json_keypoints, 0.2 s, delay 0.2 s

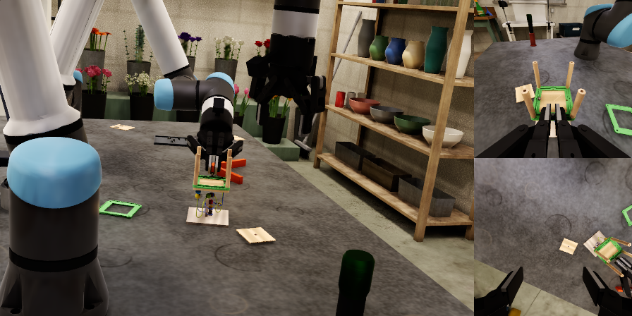R 431 -281 250, 0 0 -100, -50 87 0, 85. L 378 -47 108, -23 -86 -46, -97 26 1, 6. Camera 67 -1169 439, 30 92 -26, 95 -28 10
{"right": {"points": [430.9, -280.6, 369.8, 456.8, -326.3, 249.8, 404.5, -234.8, 249.9]}, "left": {"points": [406.3, 56.2, 163.6, 365.9, -43.2, 108.3, 391.0, -49.9, 108.1]}}

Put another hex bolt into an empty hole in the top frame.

{"right": {"points": [430.7, -280.8, 369.8, 456.7, -326.5, 249.8, 404.4, -234.9, 249.9]}, "left": {"points": [405.6, 50.6, 166.1, 368.1, -49.6, 110.8, 387.4, -54.7, 110.6]}}
